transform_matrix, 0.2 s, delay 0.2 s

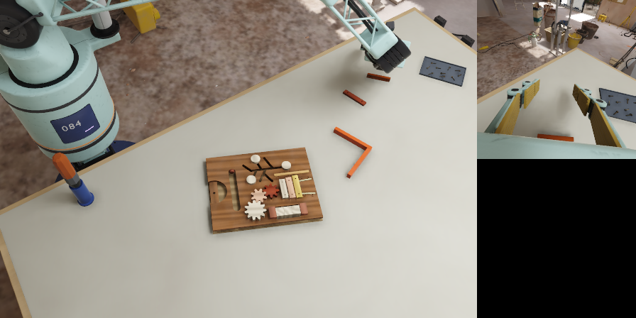R 395 1038 61, -49 61 -62, 78 63 1, 93. Base. Camera 1094 -7 1103, -47 29 -83, 54 84 -1
matrix: -0.393 0.777 -0.492 0.395 0.475 0.630 0.614 1.038 0.787 0.007 -0.617 0.061; gripper: 0.093
base: 0.000 0.000 0.000

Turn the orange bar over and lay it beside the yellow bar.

matrix: -0.507 0.773 -0.381 0.410 0.610 0.634 0.475 1.024 0.609 0.008 -0.793 0.076; gripper: 0.098
